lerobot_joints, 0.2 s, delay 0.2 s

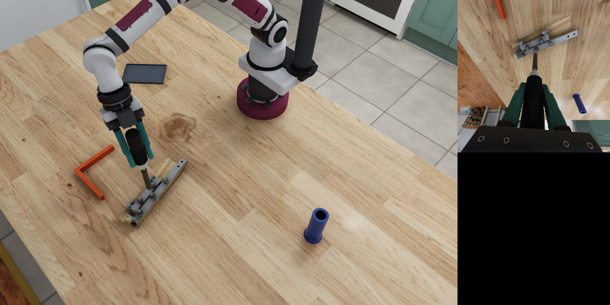R joints 4 37 73 3 81 -114, 496 66 220, 9 39 -92, -98 21 0, 33. Camera 710 585 940, -41 -43 -80, -72 69 0
{"j1.pos": 3.7, "j2.pos": 36.9, "j3.pos": 73.3, "j4.pos": 2.7, "j5.pos": 80.7, "j6.pos": -113.9, "grip.pos": 42}

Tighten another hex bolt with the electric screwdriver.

{"j1.pos": 3.6, "j2.pos": 36.9, "j3.pos": 73.9, "j4.pos": 3.1, "j5.pos": 80.0, "j6.pos": -114.0, "grip.pos": 25}
